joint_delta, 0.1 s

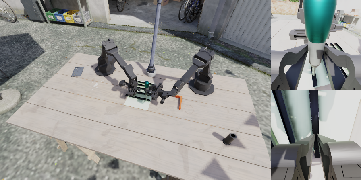R joints 55 33 78 0 68 145, 346 -67 792, 0 0 -100, 100 0 0, 5. L joints 36 23 106 93 62 54, 347 38 899, -20 -95 -25, -98 21 1, 29. Camera 1066 196 1683, -64 -22 -73, -29 96 -3

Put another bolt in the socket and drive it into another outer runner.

L500500500500500500490
